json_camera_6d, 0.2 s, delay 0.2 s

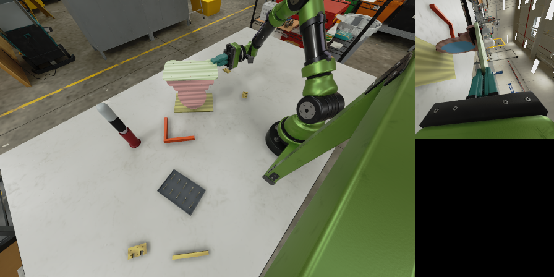R 29 -338 617, -86 44 -26, 0 -51 -86, 7. Camera 1291, 0 -51 -86
{"arm": {"position": [0.029, -0.338, 0.617], "rotation": [0.510, 0.739, -0.441, 0.002, -0.514, -0.858], "gripper": 0.007}}

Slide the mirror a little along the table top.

{"arm": {"position": [0.039, -0.343, 0.606], "rotation": [0.510, 0.739, -0.439, 0.003, -0.512, -0.859], "gripper": 0.000}}
